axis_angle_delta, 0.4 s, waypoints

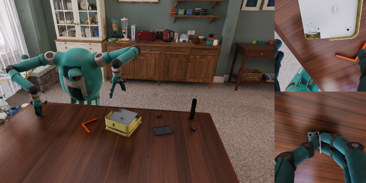R 341 -249 22, -1 0 -100, 96 27 -1, 0, tips 0 -8 145, 12 7 146, -12 7 147. L 332 441 271, 0 0 -100, 87 -50 0, 126, tips 0 75 145, 12 -74 147, -12 -74 147. Base. Camera 1554 722 922, -88 -9 -46, -11 99 1

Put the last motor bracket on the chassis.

right position: 0.0 0.0 8.0; rotation: -0.03 -0.45 0.89 0.1; thumb: 0.0 0.7 -0.4; index: 0.0 -0.6 -0.3; middle: 0.0 -0.6 -0.3
base: 0.0 0.0 0.0
